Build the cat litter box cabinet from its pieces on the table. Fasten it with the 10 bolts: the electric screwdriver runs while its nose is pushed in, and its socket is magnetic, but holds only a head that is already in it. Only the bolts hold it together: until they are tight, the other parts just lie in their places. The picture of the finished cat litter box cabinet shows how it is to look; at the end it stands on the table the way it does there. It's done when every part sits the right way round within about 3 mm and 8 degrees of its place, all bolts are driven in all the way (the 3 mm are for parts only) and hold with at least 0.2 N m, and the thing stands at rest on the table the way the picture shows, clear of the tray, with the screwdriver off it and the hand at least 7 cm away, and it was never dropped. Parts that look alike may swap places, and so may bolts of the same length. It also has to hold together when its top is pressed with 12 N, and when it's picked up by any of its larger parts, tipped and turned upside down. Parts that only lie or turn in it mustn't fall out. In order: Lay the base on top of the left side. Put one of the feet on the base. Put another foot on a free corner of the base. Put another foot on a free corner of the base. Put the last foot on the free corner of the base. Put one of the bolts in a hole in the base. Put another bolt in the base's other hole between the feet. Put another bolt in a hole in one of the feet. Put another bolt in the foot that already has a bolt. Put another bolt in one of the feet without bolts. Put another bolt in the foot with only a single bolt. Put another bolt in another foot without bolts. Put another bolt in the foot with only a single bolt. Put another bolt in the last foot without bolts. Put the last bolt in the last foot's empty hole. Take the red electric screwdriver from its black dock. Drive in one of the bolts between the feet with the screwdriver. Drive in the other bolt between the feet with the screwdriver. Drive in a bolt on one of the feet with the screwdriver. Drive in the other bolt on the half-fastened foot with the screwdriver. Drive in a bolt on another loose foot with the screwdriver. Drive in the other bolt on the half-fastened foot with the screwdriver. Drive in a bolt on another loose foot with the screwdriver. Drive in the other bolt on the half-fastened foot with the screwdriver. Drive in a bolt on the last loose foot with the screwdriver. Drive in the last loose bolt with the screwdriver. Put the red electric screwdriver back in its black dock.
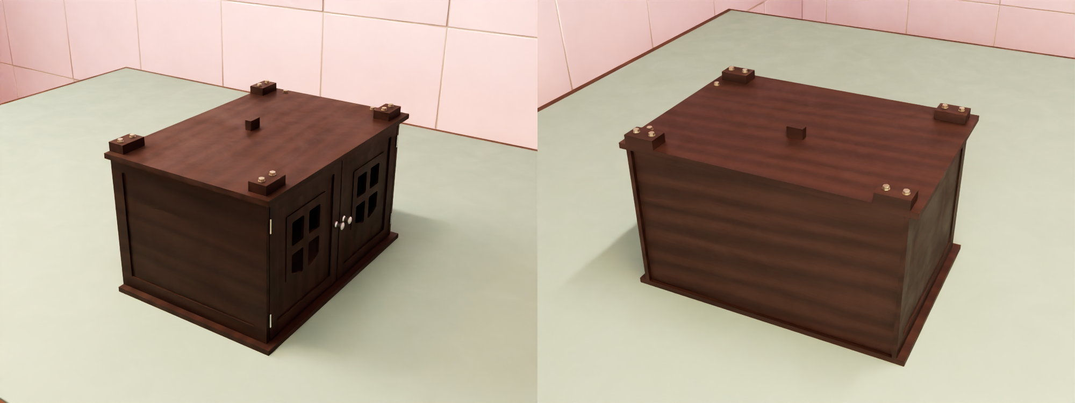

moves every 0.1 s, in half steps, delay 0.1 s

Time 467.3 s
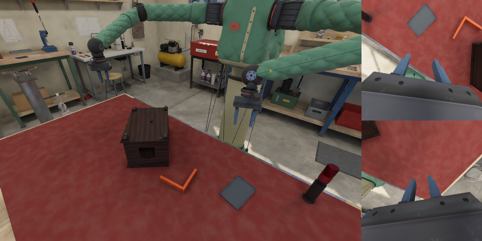C534 R377599507500600500400500492030e428503617 L574607398495596473404503529056e684502380

L588496441511502498500
L589496437511502498500e601522541
L589496437509502498500
L593496438509502496500
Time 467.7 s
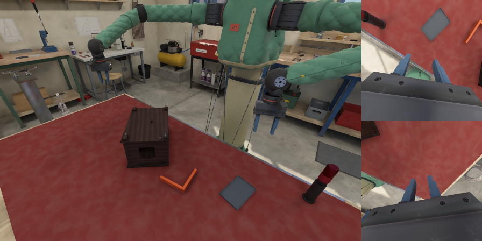C534 R377600508500600500400500492030e428504617 L592607385496598480405502530056e708504388

L589494437509502498500
L591498439511502498500
L591498439509502496500
L593496440509502496500
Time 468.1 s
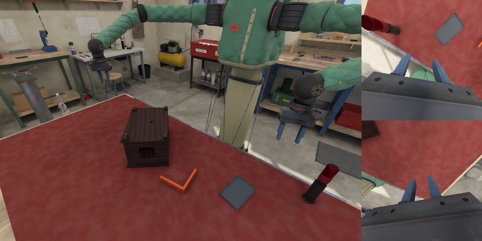C534 R377599508500600500400500492030e428505617 L610607372497599487405501532056e727506398

L591494439509502498500
L591494439511502498500
L588496441509502498500
L584496442509502498500
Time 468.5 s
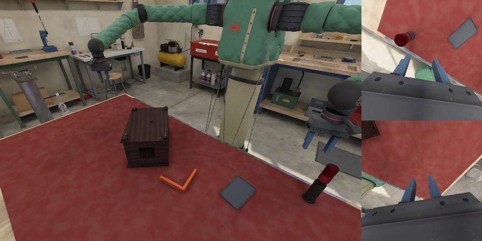C534 R377599508500600500400500492030e428505617 L629606359499600495406501534056e739508407

L571498451507502498500
L554510464505502497500
L534516479502500499500
L516510492
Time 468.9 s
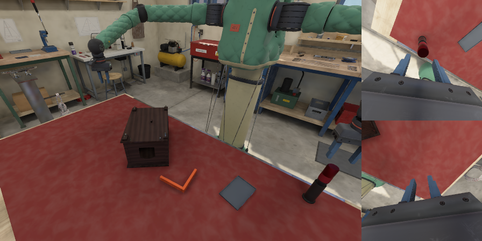C534 R377599507500600500400500492030e428505617 L642608349500600499406500535056e744508411

hold
L500496502500500500500
hold
hold
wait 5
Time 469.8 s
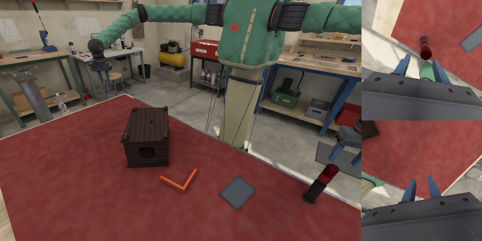C534 R377599507500600500400500492030e428505617 L643609348500600500406500535056e744509411

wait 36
L499502504
L495518503
L489538504
L487554503
L491560502
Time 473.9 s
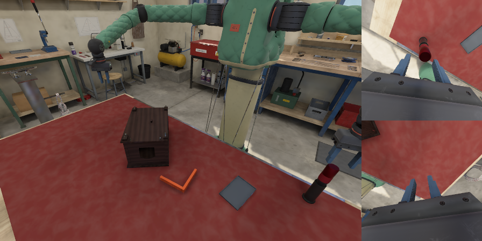C534 R377599508500600500400500492030e428505617 L642613348500600500406500535056e742509410

L493562502
L497560503
L499558504
L500552502
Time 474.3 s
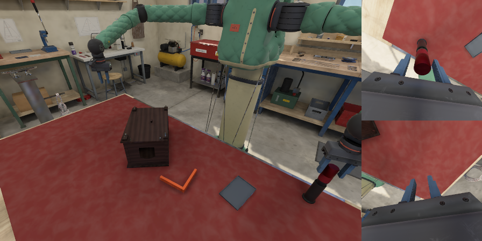C534 R377599507500600500400500492030e428505617 L640627348500600500406500535056e737511405

L501542502e467506476
L499526504
L501510502
L501504502
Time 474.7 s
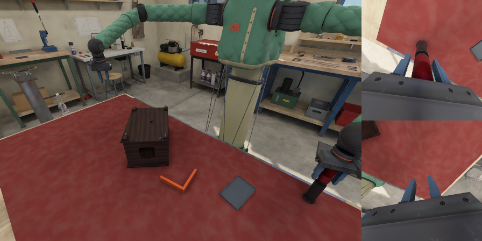C534 R377599507500600500400500492030e428504617 L640636348500600500406500535056e733512402

hold
L501496504500500500460
L501496502500500500460
L500496502500500500460
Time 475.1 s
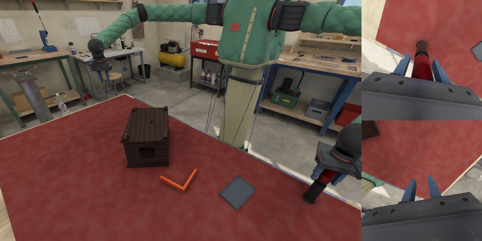C534 R377599507500600500400500492030e428504617 L640637349500600500406500535051e733512402

L500498502500500500460
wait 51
L500494502
L500486502
L500472502
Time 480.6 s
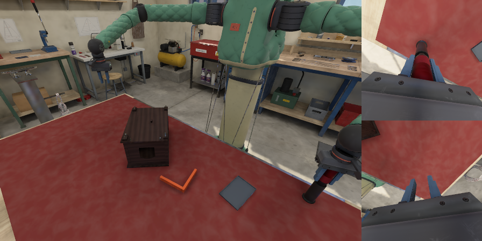C534 R377599507500600500400500492030e428504617 L640637348500600500406500535037e733512402

L501454502
L501434502
L500416502
L500402502
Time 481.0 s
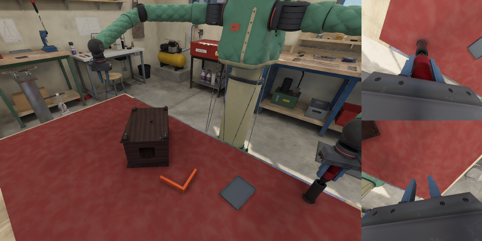C534 R377599507500600500400500492030e428504617 L640629348500600500406500535037e736511405

L500398502
L495394503
L488394505
L467408509
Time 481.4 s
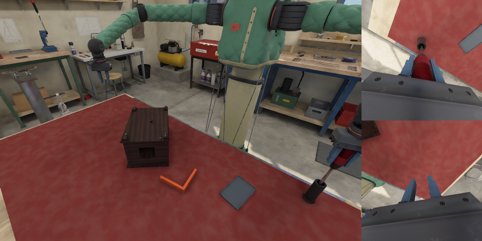C534 R377599507500600500400500492030e428504617 L640609349500600500406500535037e742508410

L436432518e461488466
L410454524
L399474527
L395484528e418494437
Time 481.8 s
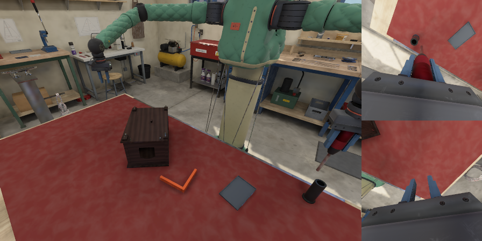C534 R377599507500600500400500492030e428503616 L629594351500600500406500535037e738506406

Re497508487 L396486529
L400488530e413492442
L400490532
L398486529
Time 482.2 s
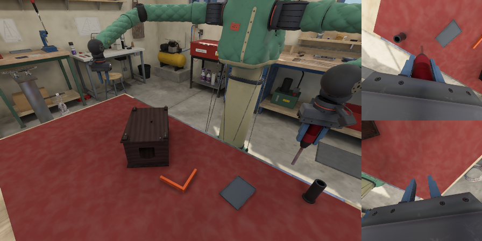C534 R377600507500600501400500492030e428504617 L607593357500600500406500535037e724505396

L398492529e398496447
L397492527
L397490527
L398490529e392498460
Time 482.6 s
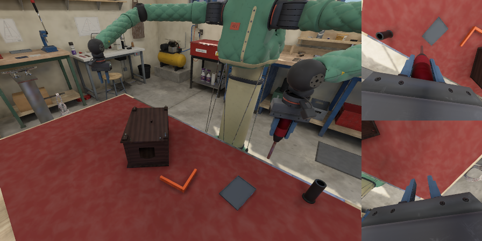C534 R377599507500600500400500492030e428503617 L585591363500600500406500535037e706504387

Re496510483 L398488529
L399488527e389496467
Re498518483 L403494528
L397482525
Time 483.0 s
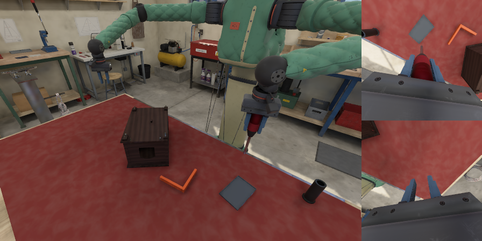C534 R377600508500600501400500492030e428504617 L564591369501600501406500535037e686504380

L399492525e381504480
L397490525
L399490527
L403490526e386506495
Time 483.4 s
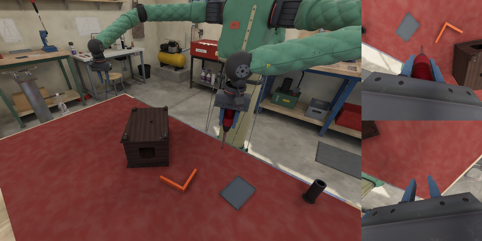C534 R377600508500600500400500492030e428504617 L541589374500600500406500535037e665502377

Re495504476 L404488524
L401488526e380504502
L405496527
L401486526
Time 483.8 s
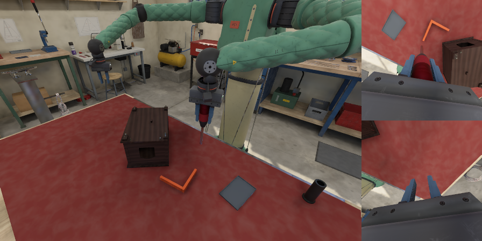C534 R377600508500600501400500492030e428504618 L520588380501600501406500535037e644503376

L399490527e378508518
L403492526
L403492526
L410498526e388518531
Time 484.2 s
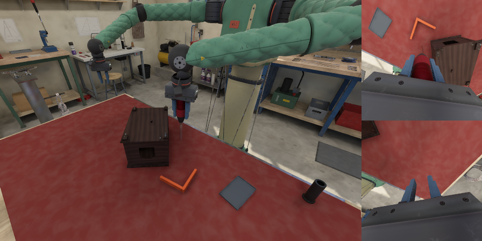C534 R376599508500600500400500492030e428502617 L498586386501600500406500535037e623502379

Re497514479 L412492524
L430498518
L456514512
L478510505e450516519
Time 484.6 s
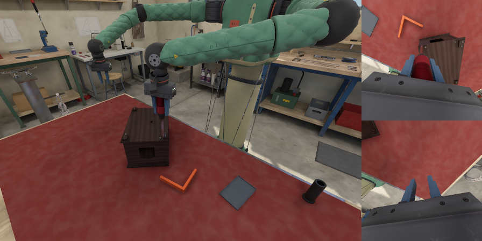C534 R377600508500600500400500492030e428504617 L480587391501600500406500535037e605505385

L495508503
hold
L504494501
hold
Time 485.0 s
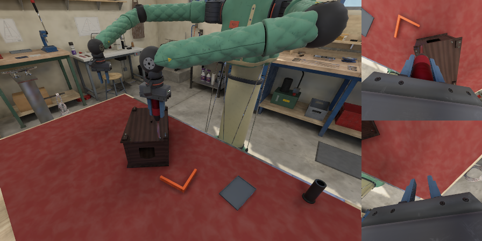C534 R377599508500600500400500492030e428504618 L477589392500600500406500535037e602506386

hold
hold
hold
hold
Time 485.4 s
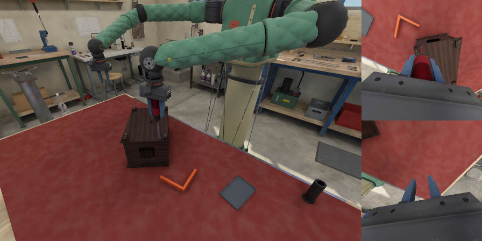C534 R377600508500600500400500492030e428504618 L476589392500600500406500535037e602506386

hold
hold
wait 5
L505498505
L507502512
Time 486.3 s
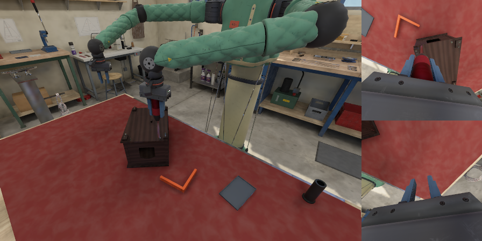C534 R377600508500600500400500492030e428504618 L477589392500600500406500535037e602506386

L509506513
L506506510
L505506505
L503502503
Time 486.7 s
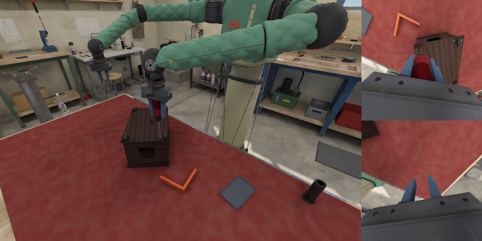C534 R377599508500600500400500492030e428504618 L477591394500600500406500535037e602507386

L504500499
hold
hold
L498496501
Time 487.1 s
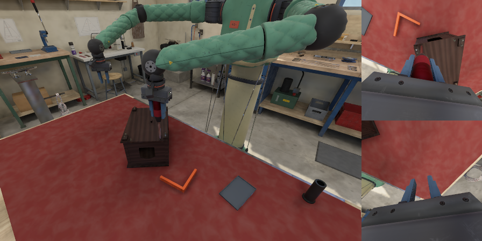C534 R377599508500600500400500492030e428504618 L478592394500600500406500535037e602507386

L495496503
L498496501
L502494499
L506494499
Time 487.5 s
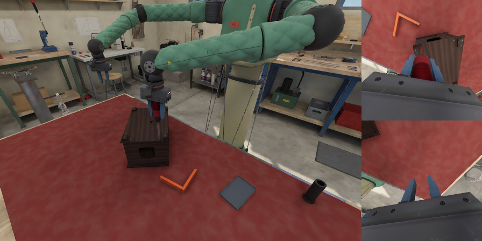C534 R377600508500600500400500492030e428504618 L477592394501600500406500535037e601508387

hold
L508496502
L505496503
hold
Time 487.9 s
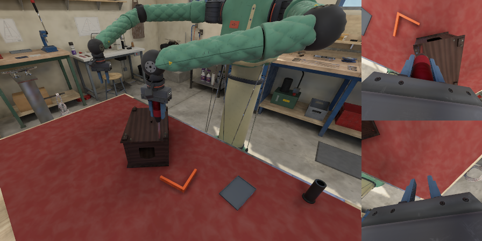C534 R377599508500600500400500492030e428504618 L477592394500600500406500535037e602508386

L501494504
L500494502
L500496502
L500496500
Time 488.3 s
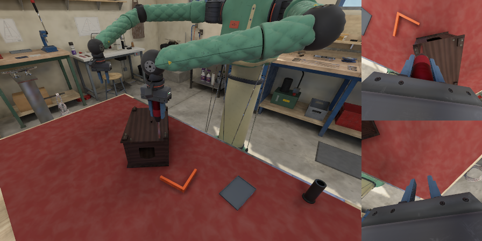C534 R377600508500600500400500492030e428504618 L477592394500600500406500535037e601508386

L502496499
L504498499
L506498499
hold
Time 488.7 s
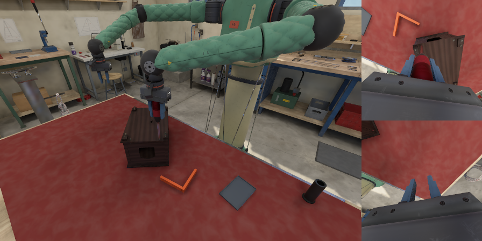C534 R377599508500600500400500492030e428504618 L477592394500600500406500535037e601508387

hold
hold
hold
hold
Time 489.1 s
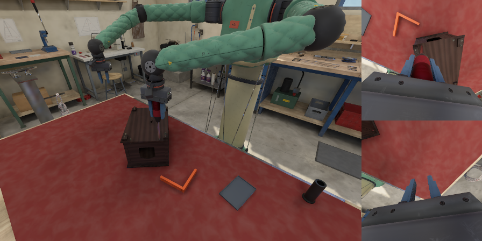C534 R377599508500600500400500492030e428504618 L477592394500600500406500535037e602508386

L504500501
L504502501
L504504501
hold
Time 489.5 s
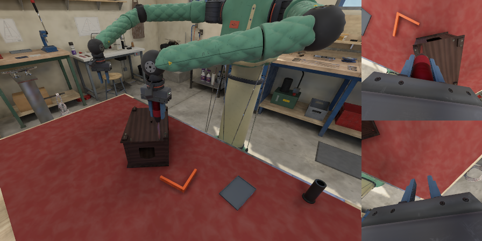C534 R377599508500600500400500492030e428504618 L477593394500600500406500535037e601508386

hold
L504504501
hold
hold
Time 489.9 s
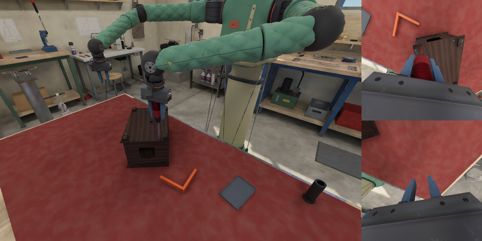C534 R377599508500600500400500492030e428504617 L477593394500600500406500535037e601508386

hold
L504504501
hold
hold
